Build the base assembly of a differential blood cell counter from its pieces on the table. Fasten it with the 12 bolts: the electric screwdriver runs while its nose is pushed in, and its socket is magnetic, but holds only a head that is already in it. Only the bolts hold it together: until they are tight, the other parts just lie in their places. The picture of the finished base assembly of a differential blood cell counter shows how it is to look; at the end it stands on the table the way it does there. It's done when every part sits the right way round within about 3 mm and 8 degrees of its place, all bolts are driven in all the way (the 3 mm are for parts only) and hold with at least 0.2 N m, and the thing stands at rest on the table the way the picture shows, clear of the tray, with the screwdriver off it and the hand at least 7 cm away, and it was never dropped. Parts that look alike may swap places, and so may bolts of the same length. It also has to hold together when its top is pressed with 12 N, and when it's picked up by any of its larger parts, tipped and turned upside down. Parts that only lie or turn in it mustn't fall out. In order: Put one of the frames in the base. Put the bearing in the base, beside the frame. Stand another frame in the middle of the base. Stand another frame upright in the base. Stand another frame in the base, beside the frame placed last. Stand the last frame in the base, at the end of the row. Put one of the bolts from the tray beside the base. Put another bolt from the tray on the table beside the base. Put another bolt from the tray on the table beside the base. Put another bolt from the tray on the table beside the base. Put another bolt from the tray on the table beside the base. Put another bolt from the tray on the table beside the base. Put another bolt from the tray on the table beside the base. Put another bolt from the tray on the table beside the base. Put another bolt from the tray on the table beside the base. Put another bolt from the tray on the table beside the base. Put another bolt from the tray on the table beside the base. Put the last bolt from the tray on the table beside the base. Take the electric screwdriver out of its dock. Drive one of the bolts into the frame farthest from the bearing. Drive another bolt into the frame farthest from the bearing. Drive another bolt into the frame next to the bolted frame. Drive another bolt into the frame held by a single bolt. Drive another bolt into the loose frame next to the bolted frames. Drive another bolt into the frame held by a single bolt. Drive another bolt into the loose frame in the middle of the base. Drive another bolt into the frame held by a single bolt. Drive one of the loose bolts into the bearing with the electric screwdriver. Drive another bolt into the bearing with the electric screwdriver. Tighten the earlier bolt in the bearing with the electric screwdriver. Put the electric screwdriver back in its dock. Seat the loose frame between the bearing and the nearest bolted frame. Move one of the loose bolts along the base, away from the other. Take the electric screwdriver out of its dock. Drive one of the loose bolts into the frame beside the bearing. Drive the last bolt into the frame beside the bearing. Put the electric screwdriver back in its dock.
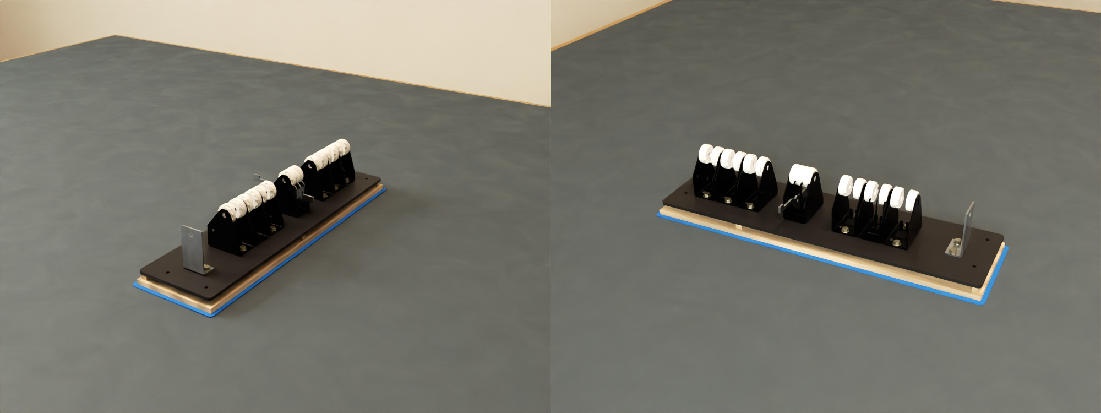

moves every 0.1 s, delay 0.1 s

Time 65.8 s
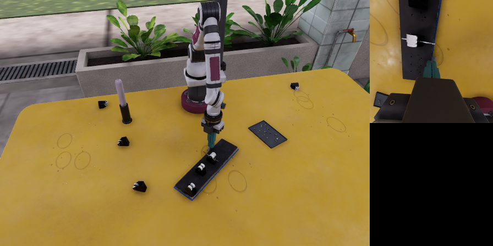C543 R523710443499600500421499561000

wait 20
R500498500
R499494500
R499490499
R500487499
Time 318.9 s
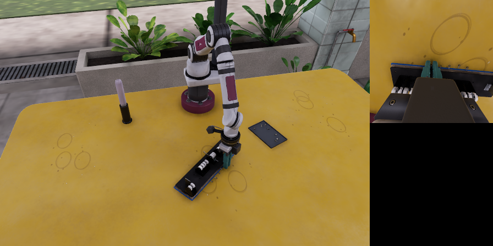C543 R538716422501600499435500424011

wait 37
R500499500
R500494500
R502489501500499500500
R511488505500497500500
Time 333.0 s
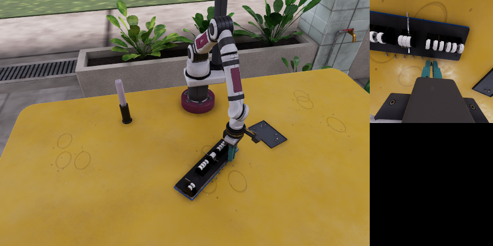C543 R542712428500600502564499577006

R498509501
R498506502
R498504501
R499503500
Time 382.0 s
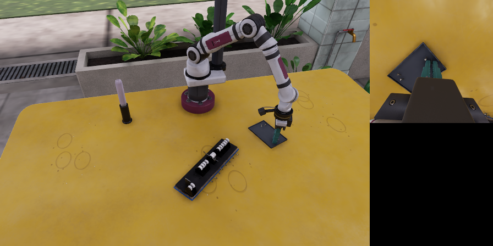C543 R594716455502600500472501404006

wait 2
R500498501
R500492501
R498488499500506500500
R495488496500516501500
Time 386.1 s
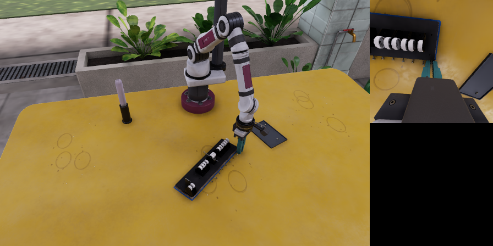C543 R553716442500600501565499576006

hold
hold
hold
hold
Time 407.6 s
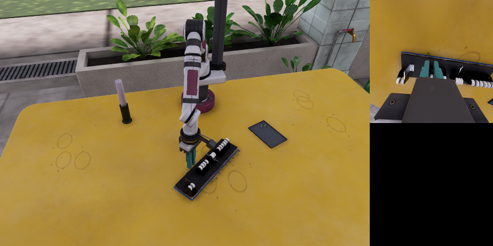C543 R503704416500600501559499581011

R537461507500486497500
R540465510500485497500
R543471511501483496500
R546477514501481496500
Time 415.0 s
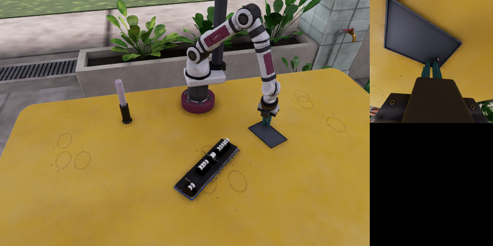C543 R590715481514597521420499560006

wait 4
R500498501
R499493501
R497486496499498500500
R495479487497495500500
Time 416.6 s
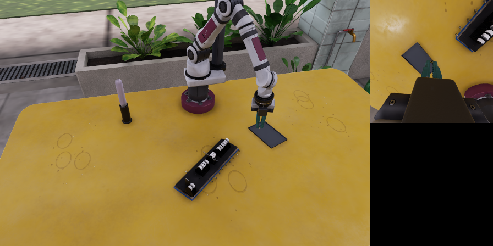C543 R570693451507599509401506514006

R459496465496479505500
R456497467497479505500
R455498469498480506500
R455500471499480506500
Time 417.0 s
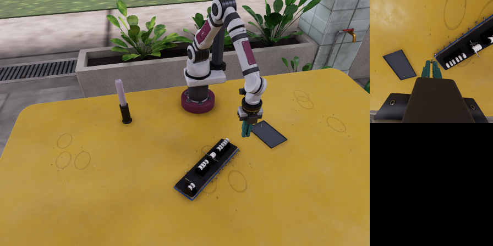C543 R552691437499600506401500483006

R453502474501480506500
R452504478502480506500
R451507481503481505500
R450511484504481505500
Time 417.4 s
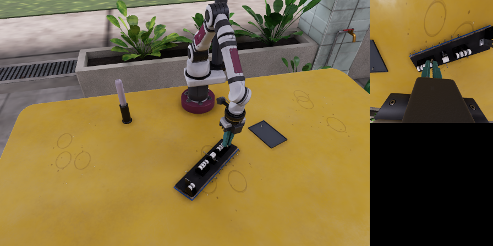C543 R531693427491599508411495455006

R451515487505481504500
R452519490506482504500
R454523493506484503500
R457526496506485502500
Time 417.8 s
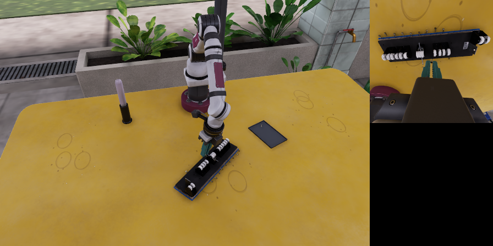C543 R510701422484598513426497433006

R465527498505488502500
R479527500502493501500
R491522501500497501500
hold
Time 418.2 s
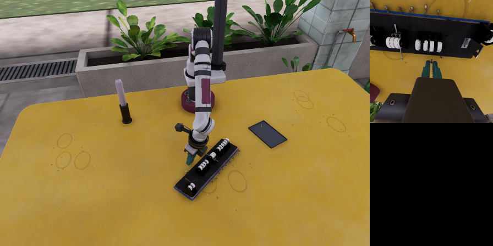C543 R500711422482597516434500425006

R500503500
hold
hold
hold
hold
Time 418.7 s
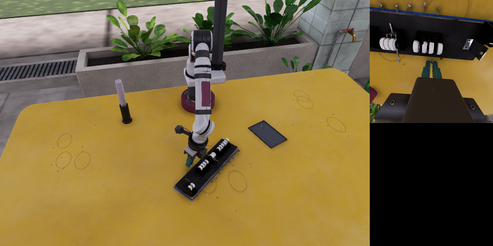C543 R500712422481597515434499424006

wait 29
R500501500
R500506499
R500508498
R501506498
R501504498
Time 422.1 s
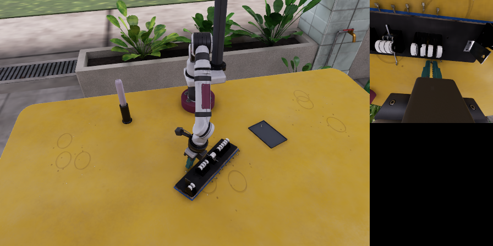C543 R500715422481597516434499424006

R501502498
R500501499
hold
R500501500
hold
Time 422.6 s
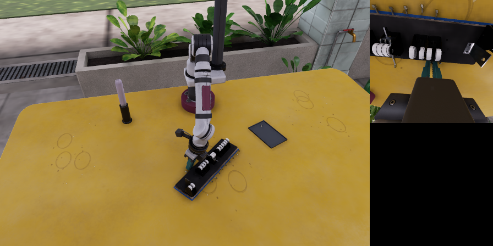C543 R500716421481597515435499424006

R500501500500500500505
hold
hold
hold
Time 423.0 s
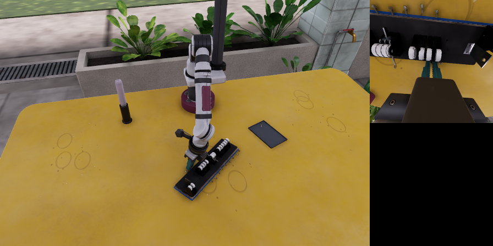C543 R500716421481597515435499424010

hold
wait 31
R500498500
R500493500
R502487500500500500504
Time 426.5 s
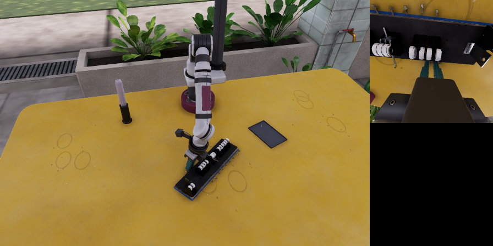C543 R500715421481597515434499424011

R509478500499501500500
R517471500498504500500
R523465502497506501500
R528462504497507501497
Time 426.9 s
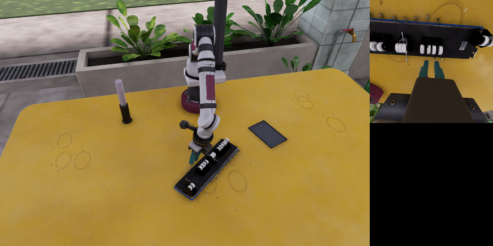C543 R506705421481597514432497427015

R532462506496508500500
R535466508496509500500
R540471510496510500500
R544477511495512499500
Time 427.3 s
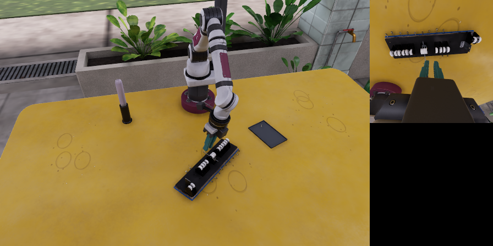C543 R520689424481598509423491436012

R545483513495513498500
R545487516495513498500
R545490520495513498500
R546493524495514497500
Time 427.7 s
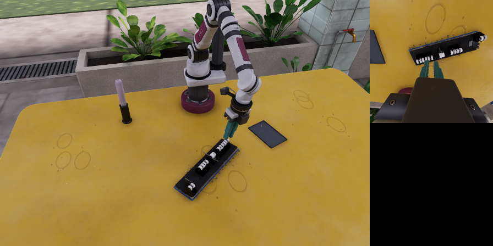C543 R539681430484599503413487453012

R545496526496514496500
R543498528497514496500
R542500532497515495500
R541503535497515495500
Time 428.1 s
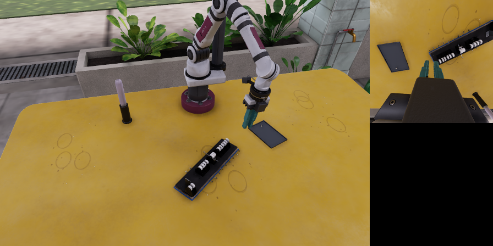C543 R561680444489599499404489476012

R538507537498515495500
R534512538499515495500
R530518537500514495500
R526525537500513495500
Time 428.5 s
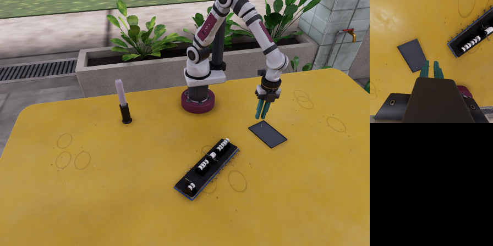C543 R575685460494600498400494498012

R521533535501512496500
R516538532501511496500
R512540529501509496500
R509538524501508497500
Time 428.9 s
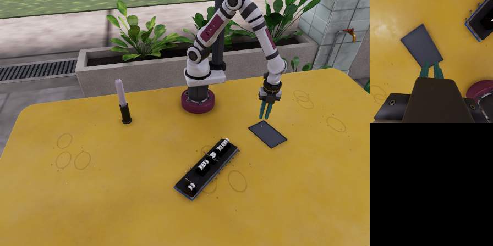C543 R582698473497600498401497513012

R506532516501506498500
R504525509
R502514504
hold
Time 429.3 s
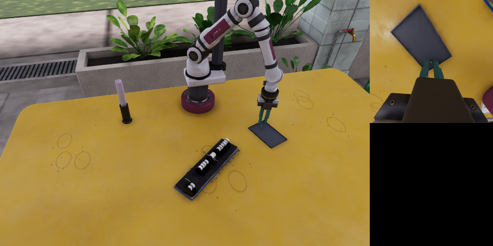C543 R584711479499600499402499519012

hold
hold
hold
hold
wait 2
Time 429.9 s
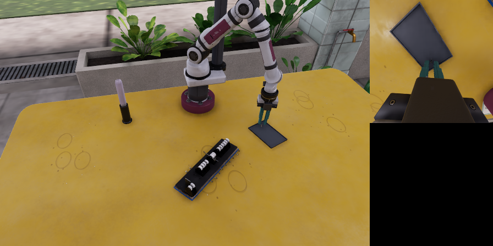C543 R584711479499600499402499519012

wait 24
R500504500
R501510501
R501511501
R501507501
R501504500
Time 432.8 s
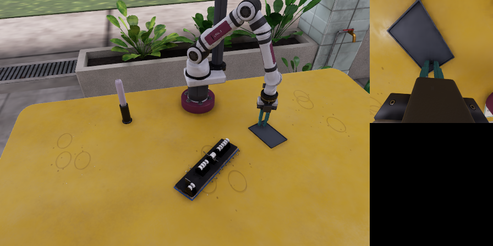C543 R584715479499600499402499519012

R500503499
hold
hold
R500502500
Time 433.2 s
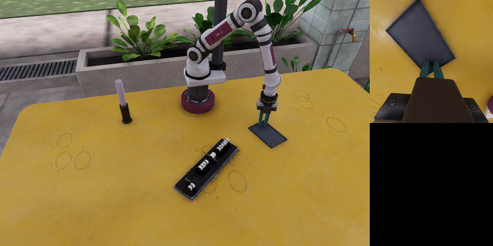C543 R585716479499600499402499519012

R500502500500500500497
hold
hold
hold
R500502500500500500497
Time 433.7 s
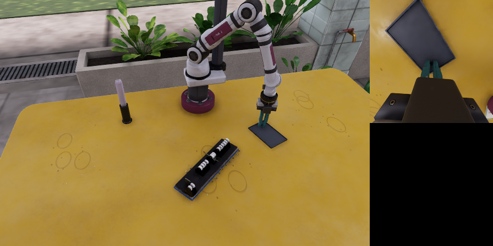C543 R585716479499600499402499519008

hold
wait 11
R499498500
R499493501
R497485496500499500500
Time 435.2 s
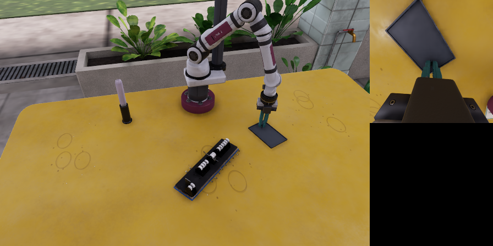C543 R585715479499600499402499519006

R494478488500496500500
R489473479500493500500
R485469472500490500500
R480470467500487501500
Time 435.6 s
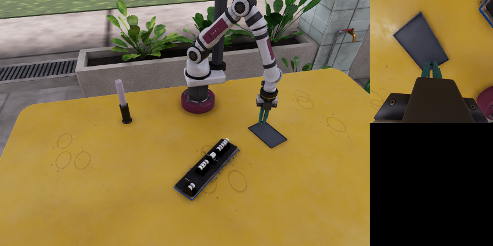C543 R582706474500600499401500514006

R475476464500486501500
R470482463500485501500
R467487461499484501500
R463491461499484501500
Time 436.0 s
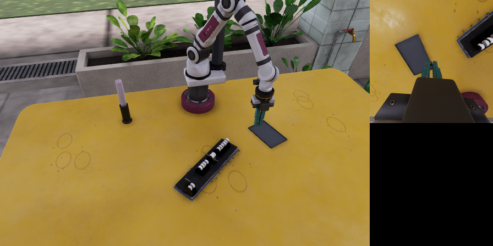C543 R572695459501600500400501493006

R459494462499484501500
R457497466499484501500
R458499470499484502500
R457500473499484502500
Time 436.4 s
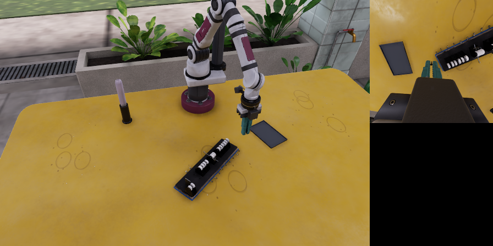C543 R555692443502600500405502469006

R455501478499485501500
R452504481499485501500
R451508482499485501500
R451514484499485502500
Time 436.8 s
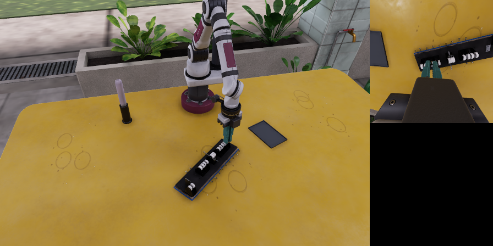C543 R536693433502600500415502448006

R451520488499486502500
R453525491499487501500
R457530494499488501500
R466531496499491502500
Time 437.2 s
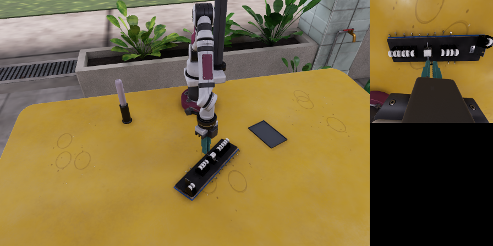C543 R515701427503600500428502431006

R479528498499494502500
R490522498
R497515498500499501500
R501509498
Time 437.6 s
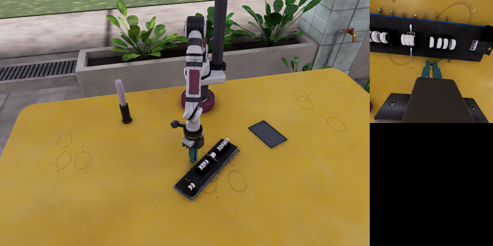C543 R505713426502600499435501424006

R502506497
R502504498
R501503499
hold
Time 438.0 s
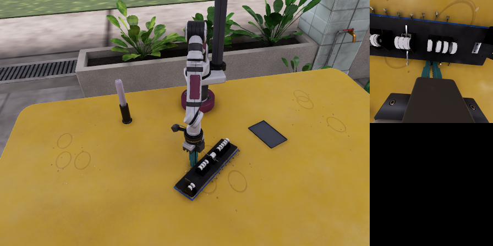C543 R505716425501600500435500424006

R500501500
hold
hold
R500500501500500500504
hold
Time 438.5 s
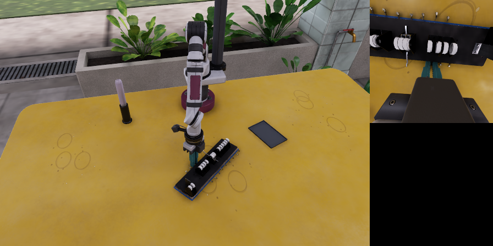C543 R505716425501600499435500424006

hold
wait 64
R500497500
R500492500
R495487501500505501540
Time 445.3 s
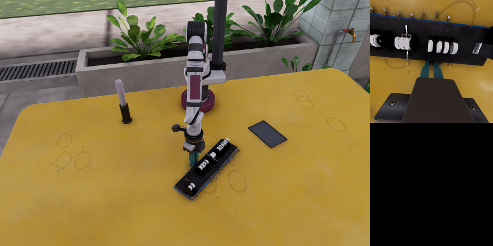C543 R505716425501600499435500424010

R487485502501514505540
R478485504501524509540
R471488506501533511529
R468489509500538513500
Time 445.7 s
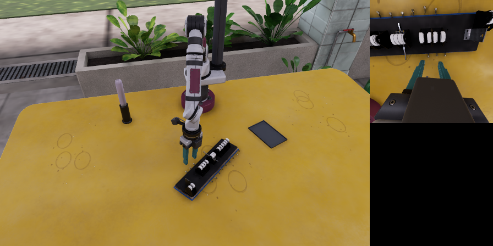C543 R500710426494600500421495439043

R468488511499539515500
R468487511499539516500
R467487512498539517500
R468487514497538517500
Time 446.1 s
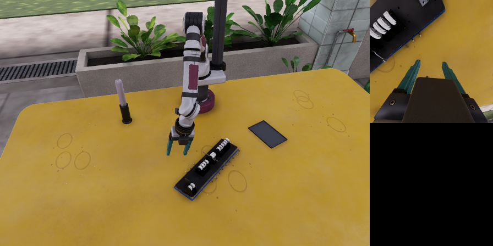C543 R486704430476597508403477492057

R469487516497538518500
R469487518497538519500
R469486518496537520500
R469487518495536521500
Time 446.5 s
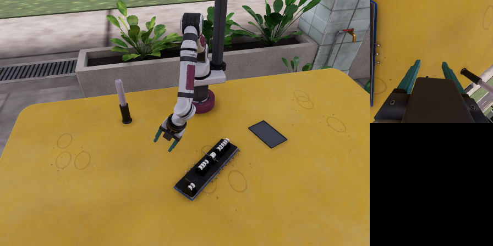C543 R472699437460589522423455546057

R470488520495535522500
R472487521495534523500
R473486523494534524500
R474487525494533525500
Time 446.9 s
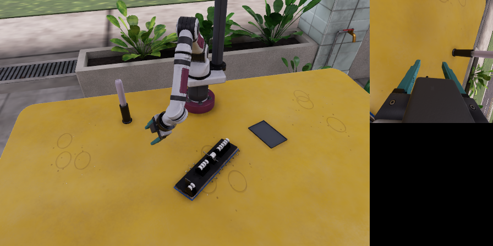C543 R457692447450576542482443580057

R475488526495532527500
R477488527495531528500
R478488527495530529500
R478488529496529531500
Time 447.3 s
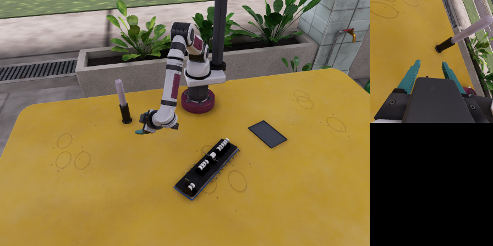C543 R447687457448562559536453581057

R478489531497528532500
R478489534497525531500
R477490540498522529500
R480495539499516522500
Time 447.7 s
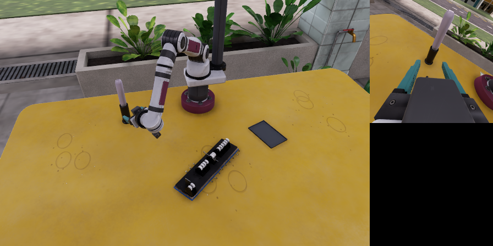C543 R438681471453543577580485558057

R484501532
R490503521501501503500
R496501509
hold
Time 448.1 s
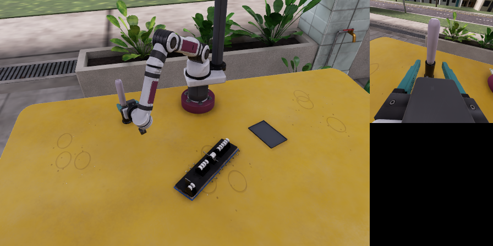C543 R431680485457534583589503545057

hold
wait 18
R499500501500500500486
R496500507
R492500513
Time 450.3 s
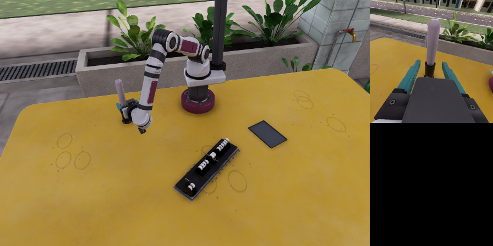C543 R430680487456534583589503546057

R490499519
R489499521
R491499517
R494500512
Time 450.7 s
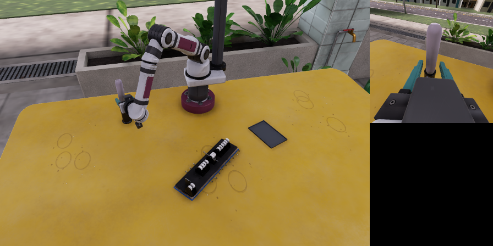C543 R426680494456534583589503546043

R496500508
R497500505
R498500503
R499500503
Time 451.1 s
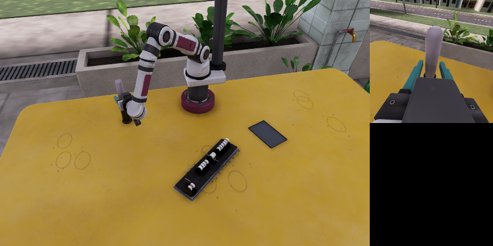C543 R424680497456534583589503546043

R499500502
R499500501
hold
R500500500500500500460
R500500500500500500460
